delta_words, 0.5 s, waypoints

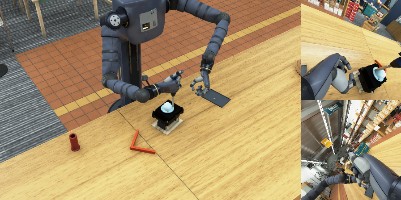R 137 1096 1415, 48 -11 87, 86 -13 -49, 0, tips 68 94 79, 22 37 75, 5 30 66, -11 28 65, -28 40 74. L 229 1263 1453, -76 52 -38, -58 -31 75, 4, tips 18 -33 106, 18 -60 108, 7 -43 74, -10 -41 66, -21 -39 59. Base. Camera 1415, 0 67 74, 100 1 0

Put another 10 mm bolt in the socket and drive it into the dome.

R down 3 away 1 tipaway 0t496502501i499500496m500502496r499502496l500500498 L right 0 open 1t500500500i500501500m500500500r500500500l501500499 B500500500
